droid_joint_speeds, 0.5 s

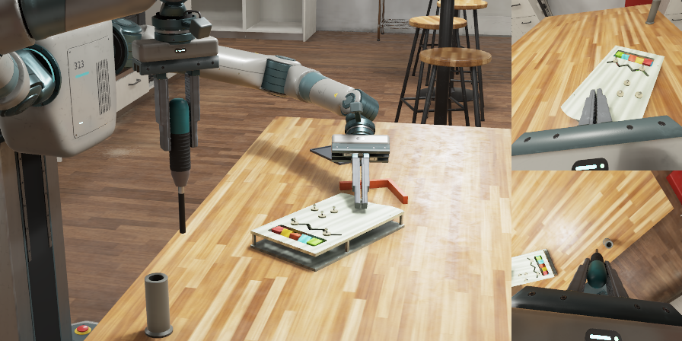R joints 135 59 -117 89 -69 103 -107, 565 -473 324, 0 0 -100, -72 -70 0, 35. L joints 74 32 -79 77 -70 46 135, 759 28 61, 21 -76 -61, -96 -26 0, 4. Torso joints 582. Base. Camera 1135 -1682 720, -32 89 -32, 94 34 -1

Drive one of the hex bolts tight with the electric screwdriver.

[-0.18, -0.40, 0.03, -0.05, 0.12, -0.24, 0.29, 1.00, -0.02, 0.00, 0.00, -0.01, 0.00, -0.01, -0.02, 0.95, 0.001, 0.000, 0.000, 0.000]
